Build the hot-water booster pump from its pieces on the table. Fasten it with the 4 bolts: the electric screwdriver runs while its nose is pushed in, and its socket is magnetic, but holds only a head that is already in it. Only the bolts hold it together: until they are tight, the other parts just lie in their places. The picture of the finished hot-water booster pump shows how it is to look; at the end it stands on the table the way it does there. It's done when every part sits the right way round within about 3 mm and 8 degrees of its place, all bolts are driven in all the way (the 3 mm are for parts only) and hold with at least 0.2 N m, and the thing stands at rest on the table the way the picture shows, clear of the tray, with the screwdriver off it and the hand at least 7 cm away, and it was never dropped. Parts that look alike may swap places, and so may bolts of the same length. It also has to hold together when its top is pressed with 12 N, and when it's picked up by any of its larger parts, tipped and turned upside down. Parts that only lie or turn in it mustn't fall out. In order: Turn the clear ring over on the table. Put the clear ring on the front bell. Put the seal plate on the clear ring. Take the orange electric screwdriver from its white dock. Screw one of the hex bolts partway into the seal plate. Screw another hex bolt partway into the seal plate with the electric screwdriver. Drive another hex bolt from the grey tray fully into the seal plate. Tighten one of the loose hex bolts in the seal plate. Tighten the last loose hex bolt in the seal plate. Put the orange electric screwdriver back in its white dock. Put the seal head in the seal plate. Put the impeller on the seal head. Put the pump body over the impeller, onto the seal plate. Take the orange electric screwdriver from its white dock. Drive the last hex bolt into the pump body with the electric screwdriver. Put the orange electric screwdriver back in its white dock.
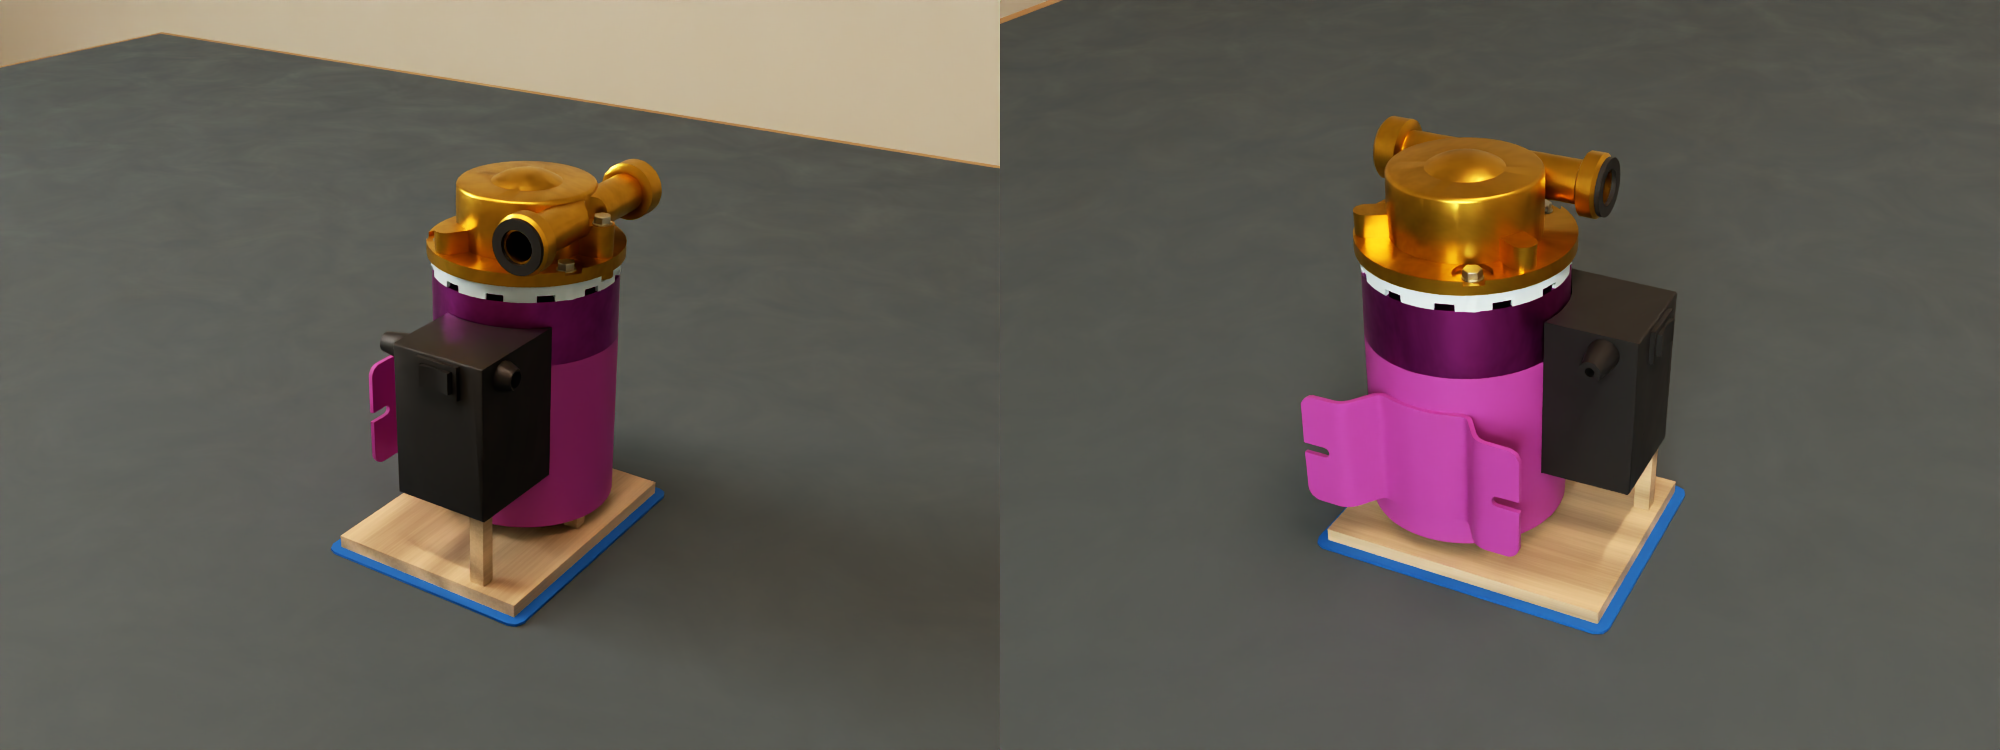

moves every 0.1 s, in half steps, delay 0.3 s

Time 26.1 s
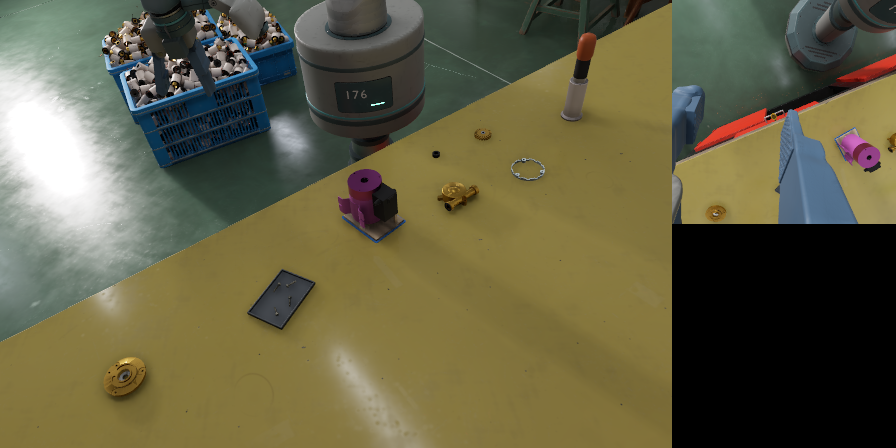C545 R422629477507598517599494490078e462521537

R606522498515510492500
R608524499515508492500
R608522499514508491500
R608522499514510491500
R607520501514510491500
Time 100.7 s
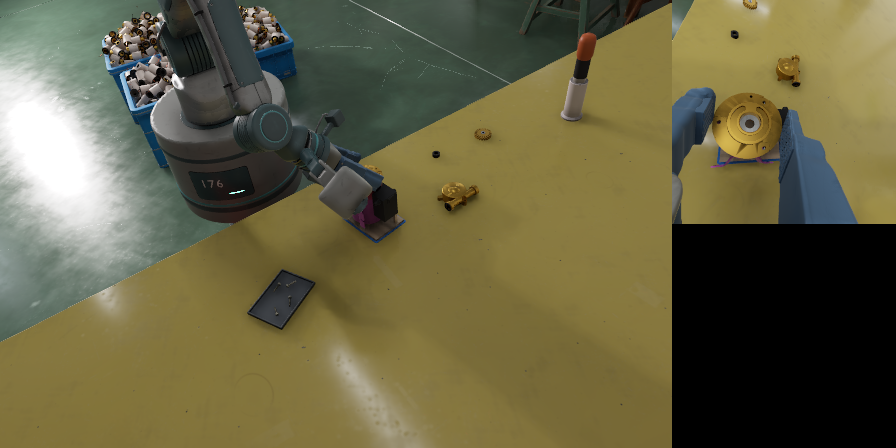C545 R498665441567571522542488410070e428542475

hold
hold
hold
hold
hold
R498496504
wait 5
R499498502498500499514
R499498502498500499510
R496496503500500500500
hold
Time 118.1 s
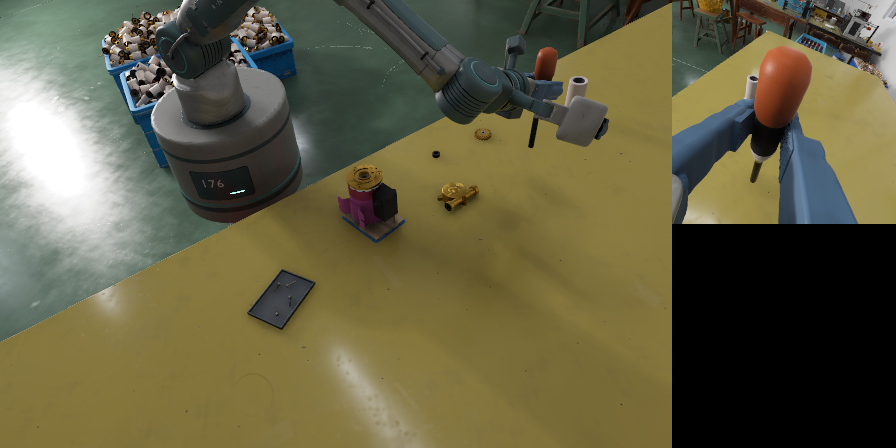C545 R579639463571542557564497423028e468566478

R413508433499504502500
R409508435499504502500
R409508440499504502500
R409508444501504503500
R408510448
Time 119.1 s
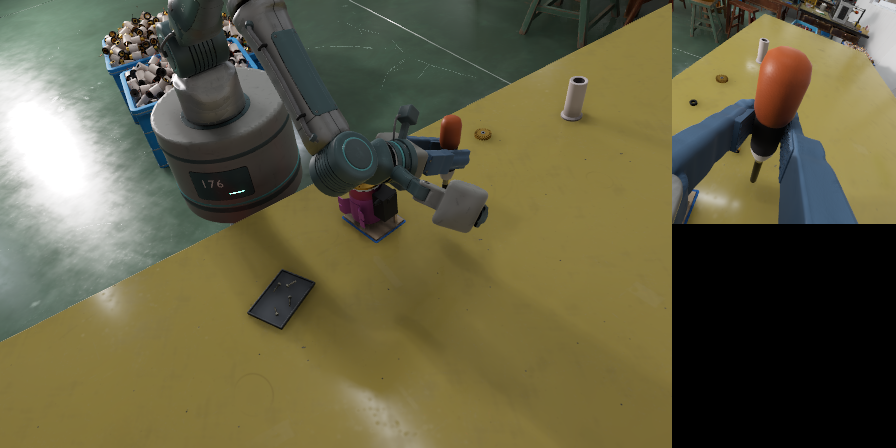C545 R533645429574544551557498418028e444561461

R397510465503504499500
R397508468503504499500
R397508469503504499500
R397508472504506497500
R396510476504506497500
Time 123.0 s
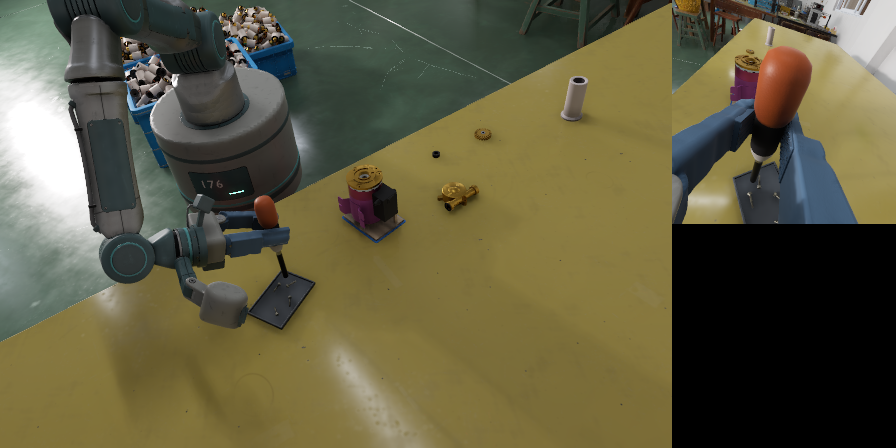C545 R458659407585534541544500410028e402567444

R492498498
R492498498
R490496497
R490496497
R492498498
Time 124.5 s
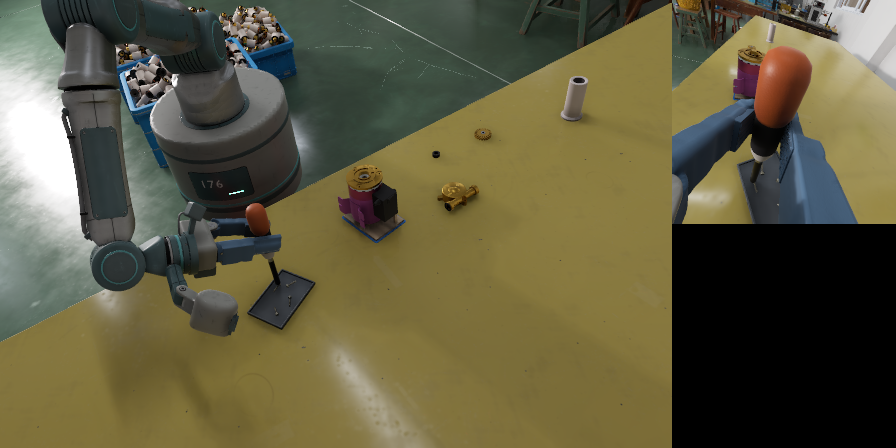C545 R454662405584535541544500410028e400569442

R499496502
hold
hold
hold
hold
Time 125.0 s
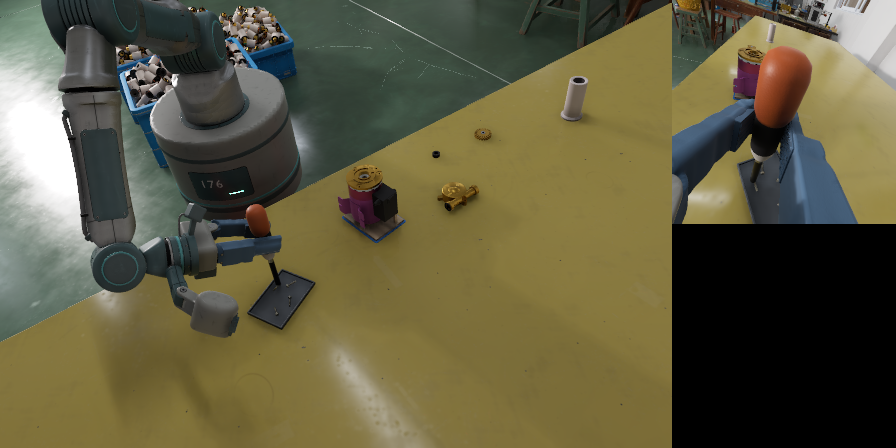C545 R454662405584534541544500410028e400569442

hold
hold
R500498500500502500500
R496498491500510500500
R490498484500520500500
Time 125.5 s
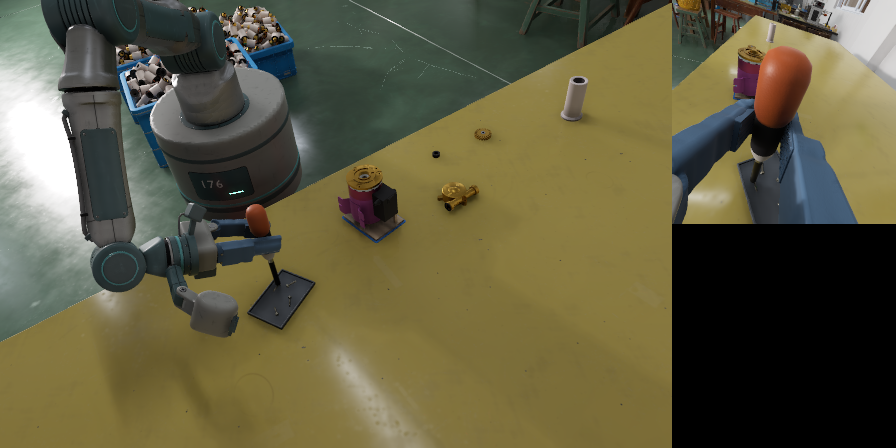C545 R454662405584535541544500410028e400569442

R488498480500526500500
R489498478500526500500
R488498476500526500500
R488498476499528502500
R487498477499528502500
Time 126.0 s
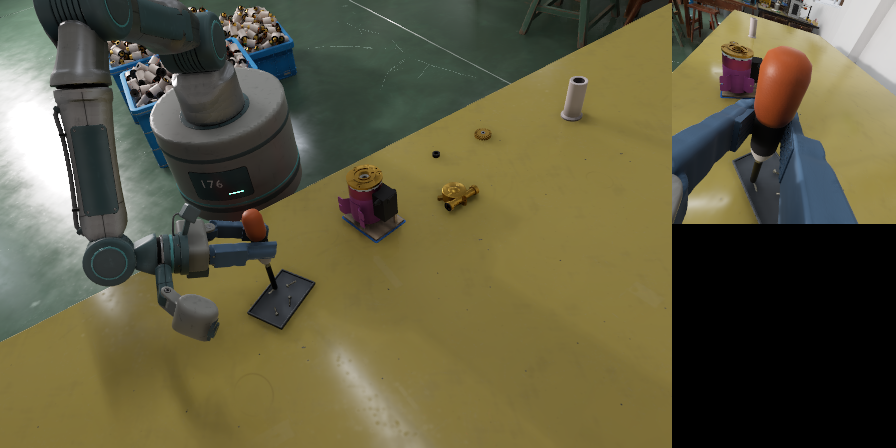C545 R452662401590534528530500404028e397567443

R487498477497526501500
R487498477498526499500
R486498479500526500500
R483498480500522500500
R484498483499516502500
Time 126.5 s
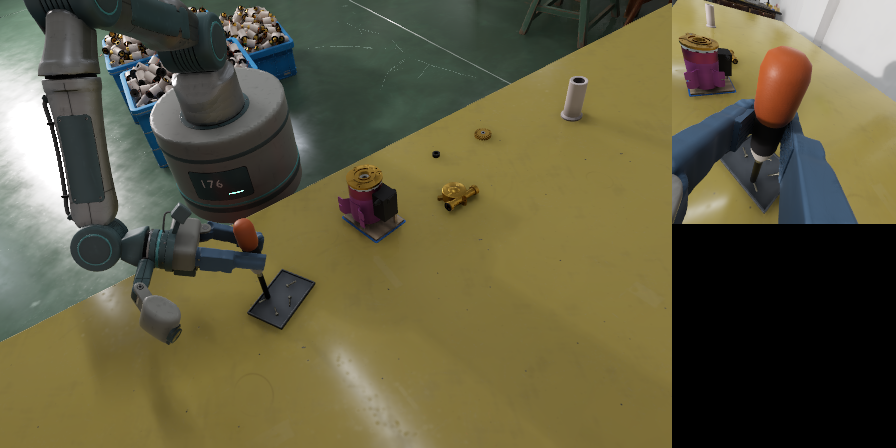C545 R449662394594534505505500400028e393563446

R489496490
R496494498
R506492505497496505500
R514492512492494512500
R527496518489490521500
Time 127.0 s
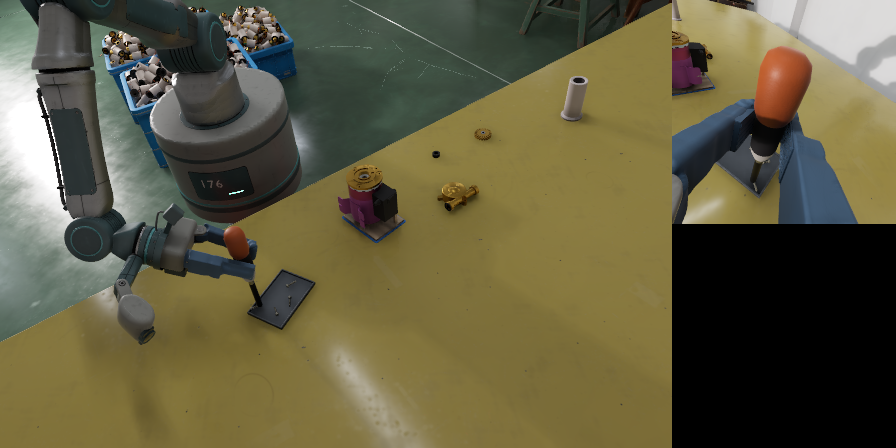C545 R445662390593535491490500400028e391561448

R534500522485486528500
R536502523486484531500
R535506525486486531500
R533510524488486532500
R533514524488486532500
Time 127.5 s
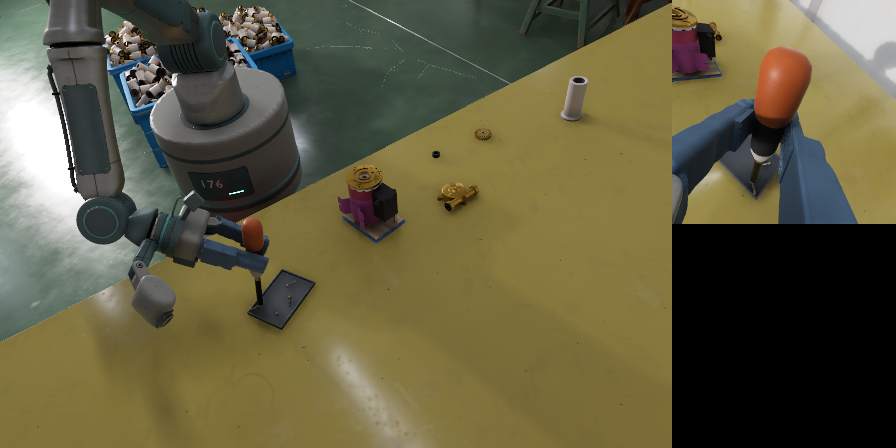C545 R451662393587549495500490401028e396555453

R531516523488486532500
R528518524489488535500
R525520522489488535500
R524522519490488533500
R523526516492488534500
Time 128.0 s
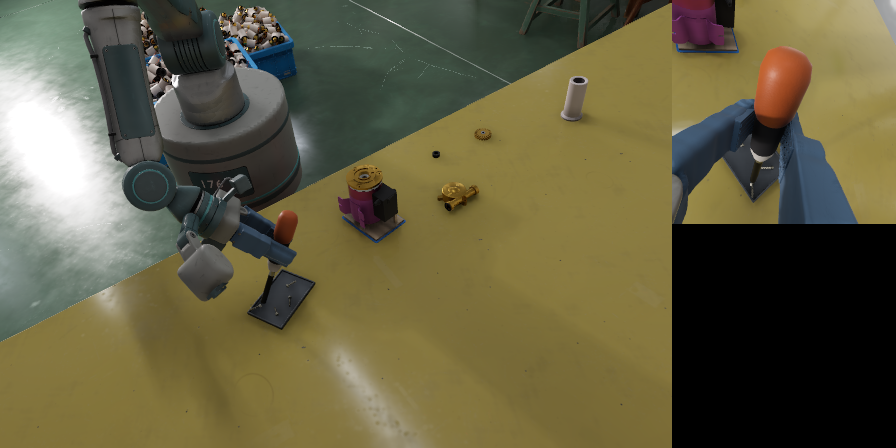C545 R460666399569572498517481403028e407548461

R523528516493490535500
R520528517492490537500
R514530516492492534500
R511528513492492532500
R506524510495494527500
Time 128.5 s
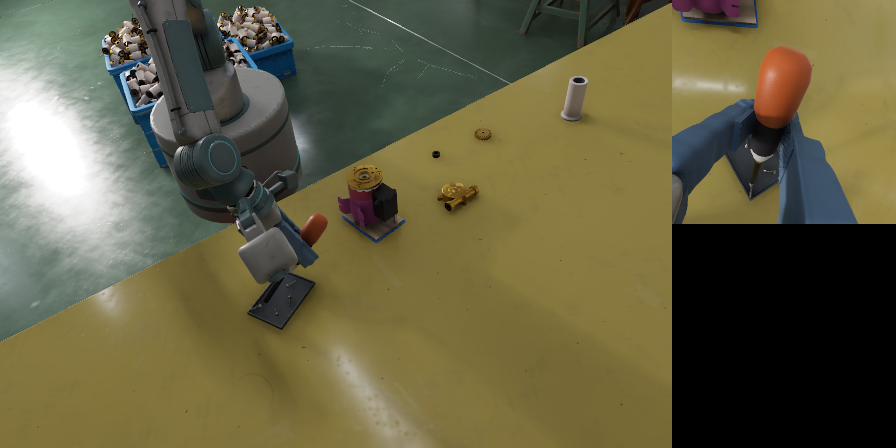C545 R467674403543590498534482408028e418546466

R504510506
R498498504498500504500
R496494503
hold
hold
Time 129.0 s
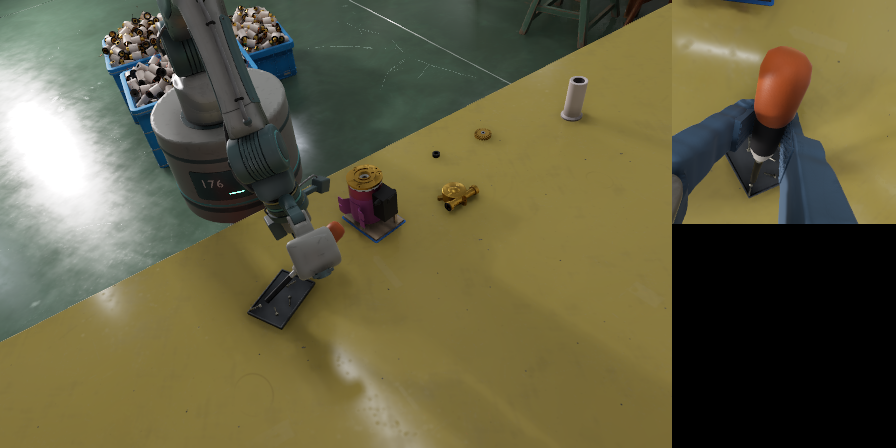C545 R470681406522597495542485410028e428547467

hold
R497498501
R497500501
R499500502
hold
R498498504
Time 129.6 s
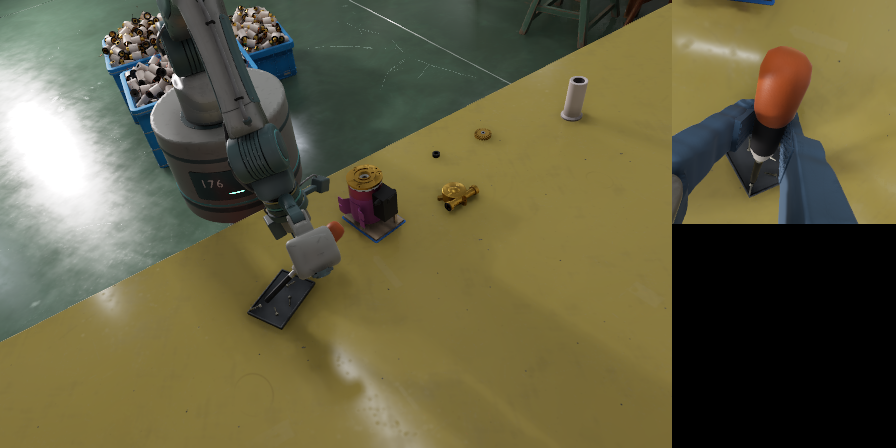C545 R469681406522597494542485411028e428547467

hold
R497498501
R499500502
R499496502
hold
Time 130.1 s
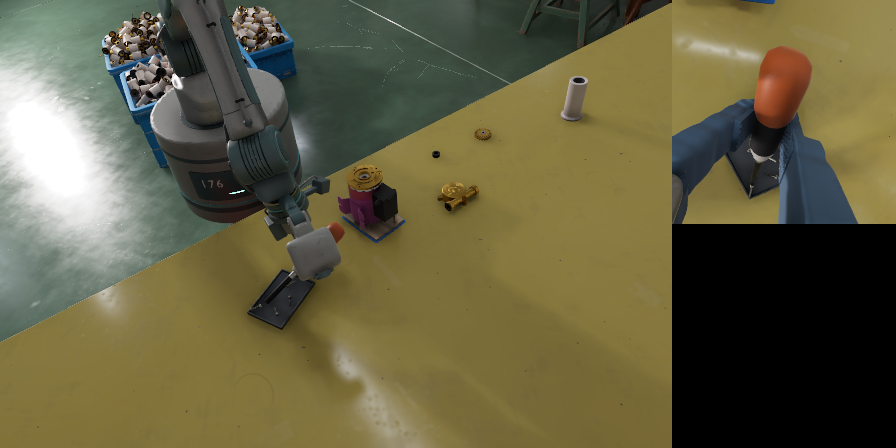C545 R470682406522597494542485411028e428548467

R497494501
hold
hold
hold
hold
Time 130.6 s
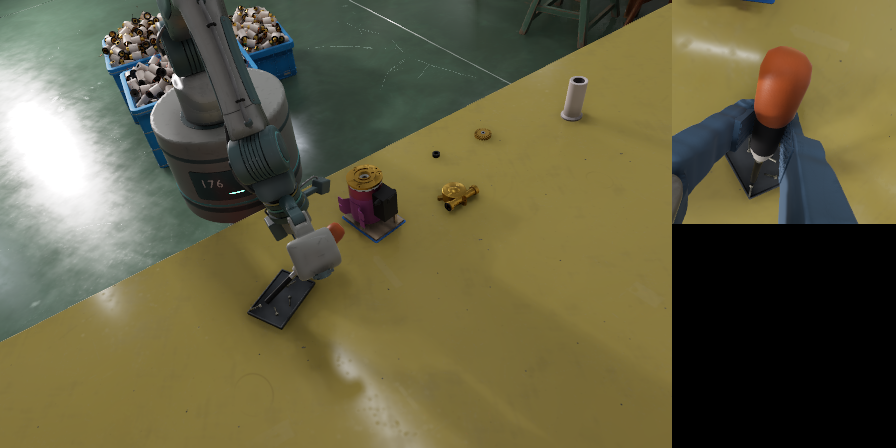C545 R470682406522597494542485411028e428548467

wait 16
R494496504500498500500
R488496505500494500500
R487496504501492498500
R487496504501492498500
R488498505500494500500
R491500504499496502500
R495500502498498504500
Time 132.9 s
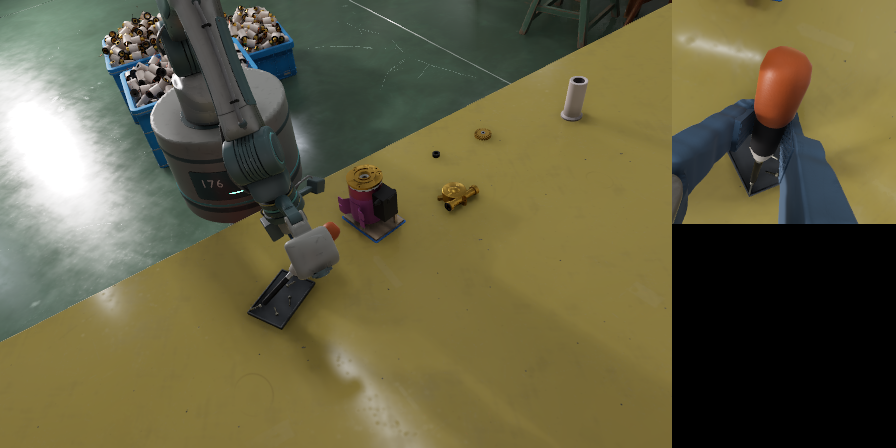C545 R468682406523597495546485412028e427547467

R497502501498500504500
R497502501498500504500
R497504501498500504500
R497504501495500504500
R497504501495500504500
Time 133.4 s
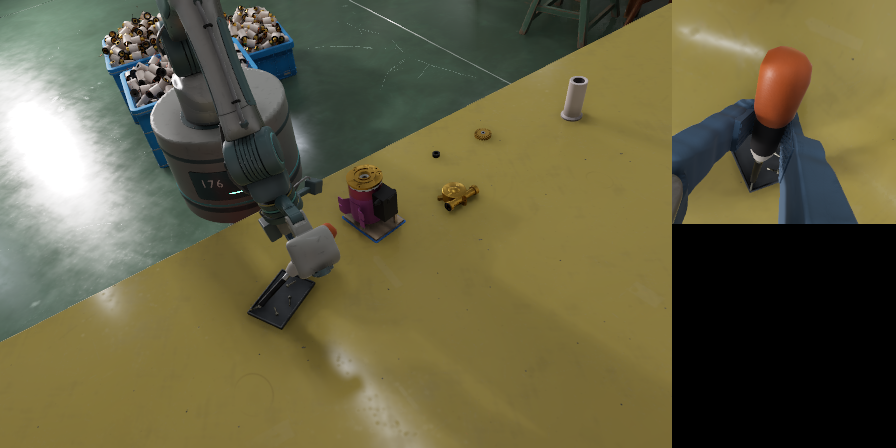C545 R466683406520598494548485414028e427547467

R497502501498500504500
R497504501502498505500
R496506503504496509500
R495508504509492514500
R495506504514490516500
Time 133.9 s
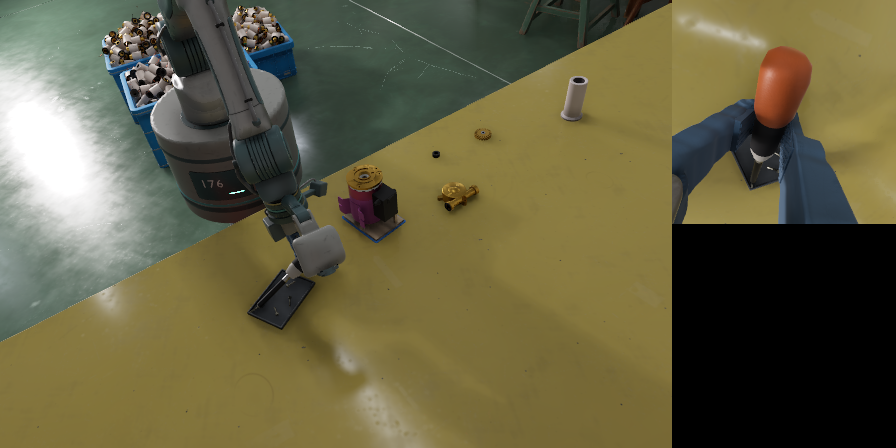C545 R466684406515598491549485414028e429548467

R495506504519488519500
R495504504524486519500
R493502505527486518500
R493500505528486519500
R494498508529486517500
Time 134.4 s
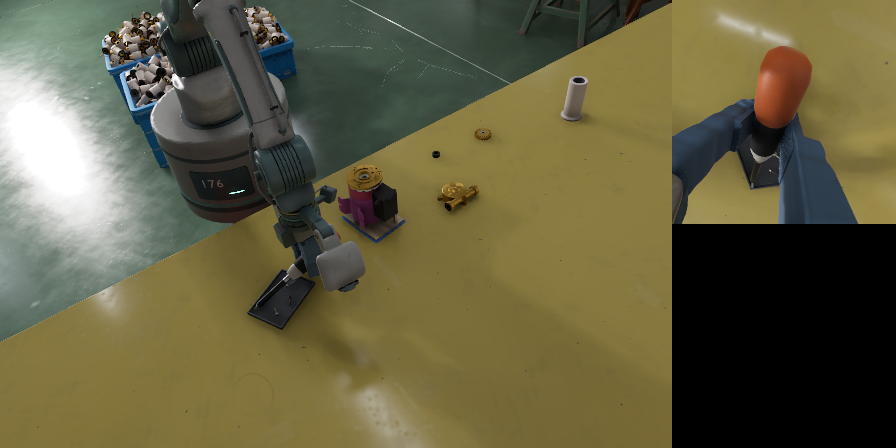C545 R466687407500600504556504417028e434553464

R494498508529484517500
R492498507529484517500
R492498507529486517500
R492498507529486517500
R492498507528486516500
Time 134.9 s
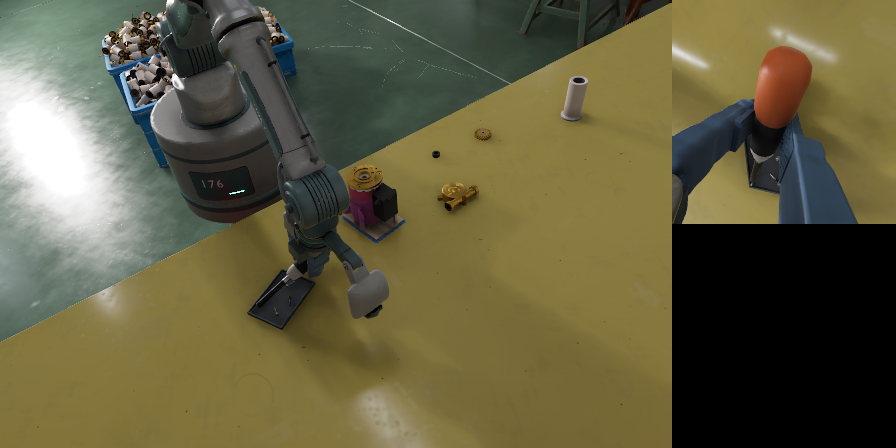C545 R465687409480594529562535430028e441565455

R494498508524488515500
R498496508516492508500
R503492508
R510490512
R515488514
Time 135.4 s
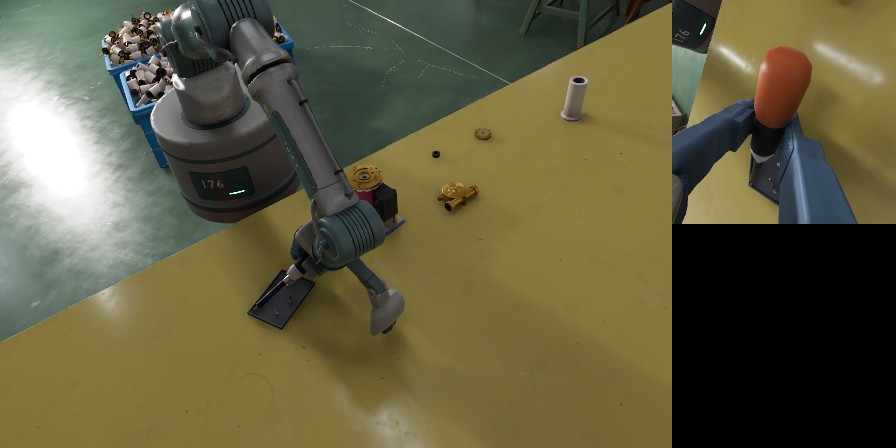C545 R464688411462580546561559448028e448581448

R512490511
R504494505
hold
hold
hold
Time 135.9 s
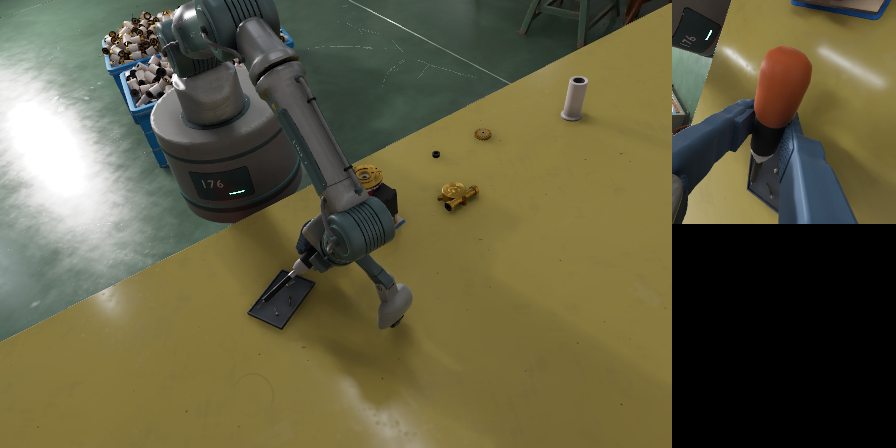C545 R467686413461579547562560449028e450582449

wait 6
R501490503
R506472510504502493500
R513452518507506481500
R520438526512508472500
R526432532515510467500
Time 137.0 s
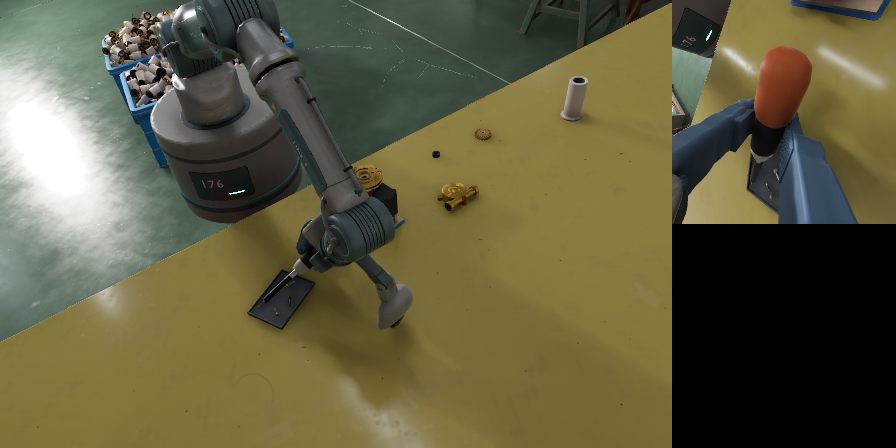C545 R467686413461579547562560450028e450581449

R529432535516510465500
R528432537516510465500
R529430535516510465500
R529428535516510465500
R529428535516510465500
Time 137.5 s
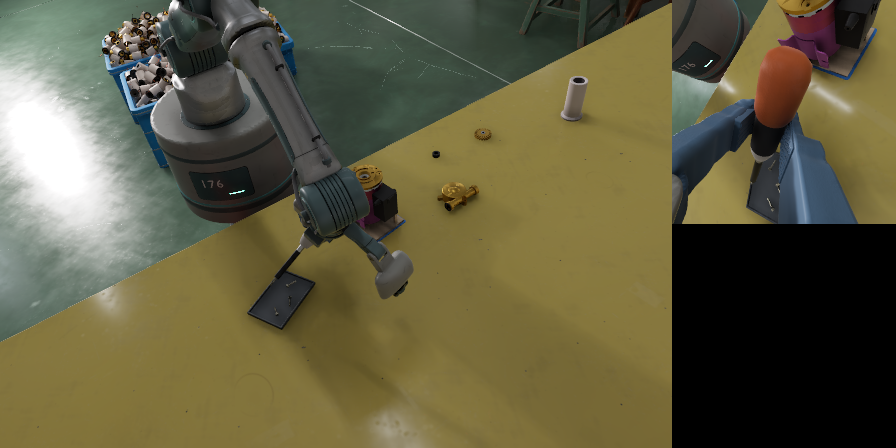C545 R473672420485581557572549451028e443569453

R529428535517512466500
R530428533517510466500
R528428533517510464500
R527428534517510464500
R527426534516510465500
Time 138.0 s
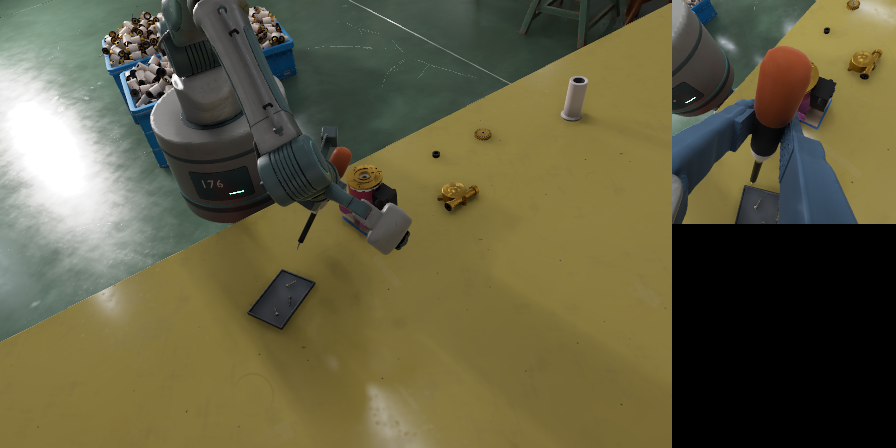C545 R481654429515572567580531449028e435558458

R527426534516510465500
R528426533517510466500
R528430533517510466500
R527440530514508469500
R518472523509506478500
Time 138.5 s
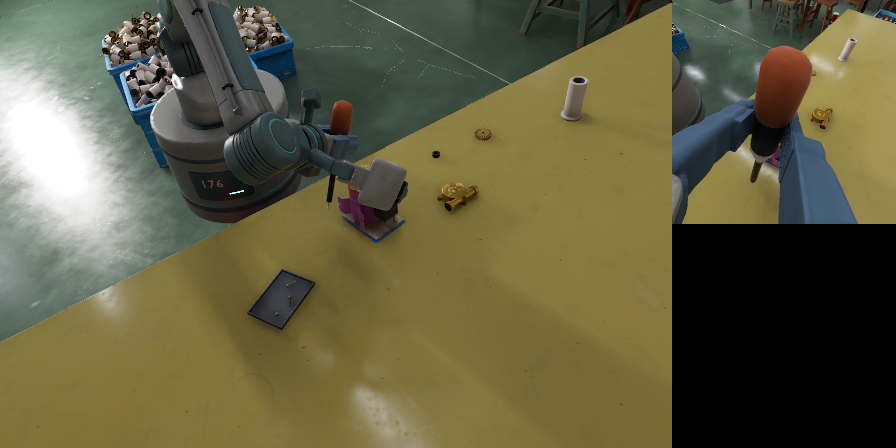C545 R489635437541554574582512445028e429551463

R509502514
R502510505504502497500
hold
R496496503500500500500
hold
